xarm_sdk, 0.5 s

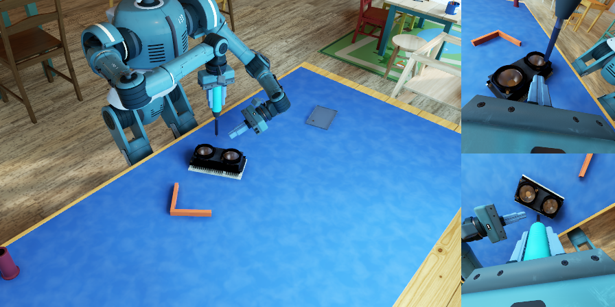R 376 -22 245, 1 0 -100, -37 -93 0, 34. L 409 24 99, -37 -81 -46, -91 43 -1, 0. Base. Camera 1231 -882 1056, -51 56 -65, 73 68 2
right.set_servo_cartesian([376.3, -22.3, 245.4, 179.9, -0.6, -21.5])
right.set_gripper_position(259)
left.set_servo_cartesian([408.6, 24.4, 99.1, -178.7, -62.7, -116.3])
left.set_gripper_position(0)
base.move(0.0, 0.0, 0.0)

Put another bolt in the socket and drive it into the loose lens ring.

right.set_servo_cartesian([379.2, -34.9, 207.4, 180.0, -0.6, -21.2])
right.set_gripper_position(0)
left.set_servo_cartesian([429.2, -8.1, 88.6, -180.1, -53.0, -120.8])
base.move(0.0, -0.2, 0.0)
